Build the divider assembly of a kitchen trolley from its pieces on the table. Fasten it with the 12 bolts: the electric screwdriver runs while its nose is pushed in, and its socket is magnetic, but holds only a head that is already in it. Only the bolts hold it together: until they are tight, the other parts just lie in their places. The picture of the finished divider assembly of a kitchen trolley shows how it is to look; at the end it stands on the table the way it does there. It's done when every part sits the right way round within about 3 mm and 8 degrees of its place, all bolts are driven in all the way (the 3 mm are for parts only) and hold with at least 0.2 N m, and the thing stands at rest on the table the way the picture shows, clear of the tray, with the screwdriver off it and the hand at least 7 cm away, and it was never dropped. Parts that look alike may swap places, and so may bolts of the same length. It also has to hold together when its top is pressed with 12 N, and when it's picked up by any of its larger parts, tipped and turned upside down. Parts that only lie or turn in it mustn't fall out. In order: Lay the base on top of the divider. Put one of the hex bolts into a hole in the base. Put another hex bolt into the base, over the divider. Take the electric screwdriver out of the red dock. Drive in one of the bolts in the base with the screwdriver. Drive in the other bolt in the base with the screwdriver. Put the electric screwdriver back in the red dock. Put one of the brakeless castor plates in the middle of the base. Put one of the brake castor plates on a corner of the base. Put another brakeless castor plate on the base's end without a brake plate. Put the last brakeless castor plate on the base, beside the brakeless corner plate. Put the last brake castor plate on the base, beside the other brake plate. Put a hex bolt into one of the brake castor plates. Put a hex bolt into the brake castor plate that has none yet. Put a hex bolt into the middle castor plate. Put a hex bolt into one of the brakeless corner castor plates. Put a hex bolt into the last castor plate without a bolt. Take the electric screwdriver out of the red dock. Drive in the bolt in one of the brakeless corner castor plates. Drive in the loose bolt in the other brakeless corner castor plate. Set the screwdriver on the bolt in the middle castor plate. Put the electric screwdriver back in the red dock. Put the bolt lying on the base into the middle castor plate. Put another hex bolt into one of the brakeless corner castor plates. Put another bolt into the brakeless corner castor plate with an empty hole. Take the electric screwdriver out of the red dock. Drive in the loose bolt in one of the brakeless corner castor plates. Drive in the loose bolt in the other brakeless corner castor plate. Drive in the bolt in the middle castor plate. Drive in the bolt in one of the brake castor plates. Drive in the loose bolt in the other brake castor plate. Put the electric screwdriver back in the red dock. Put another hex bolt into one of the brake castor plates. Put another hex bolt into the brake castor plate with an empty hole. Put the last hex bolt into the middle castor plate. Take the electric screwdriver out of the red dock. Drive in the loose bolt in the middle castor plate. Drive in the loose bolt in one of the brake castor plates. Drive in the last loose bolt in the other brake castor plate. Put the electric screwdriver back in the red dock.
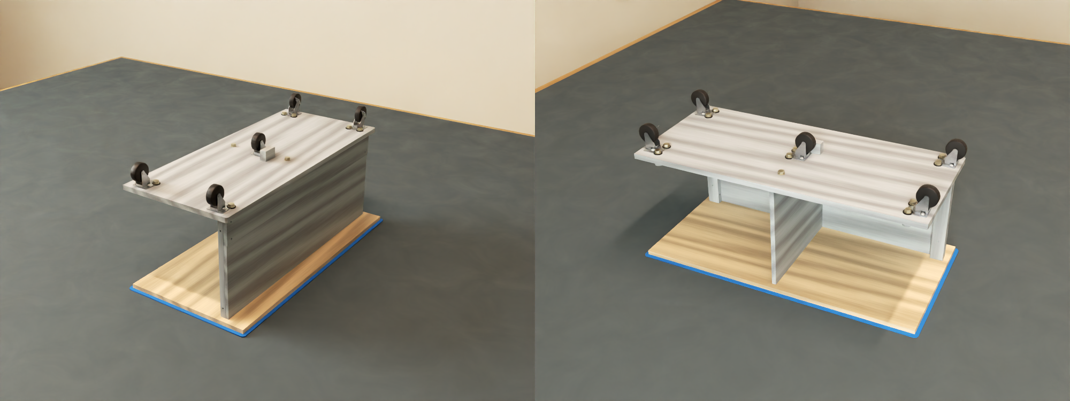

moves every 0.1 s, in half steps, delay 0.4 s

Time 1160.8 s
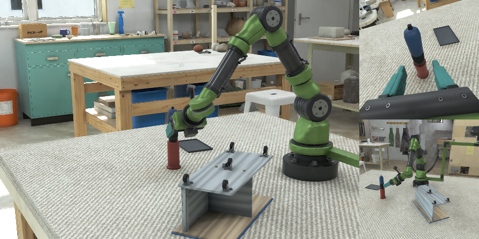C513 R498598640470553579593500536058e562511620

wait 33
R499492498
R495482496500498500500
R496470498
R497460499
R500458500
R502464499
R500474500
R500484500
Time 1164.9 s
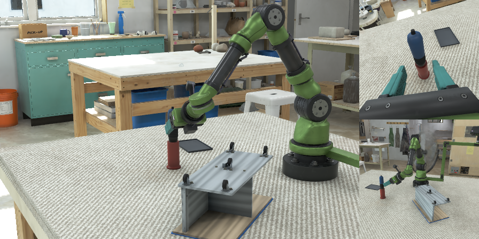C513 R497595640469553579593500536058e564509621

R501492502
hold
hold
hold
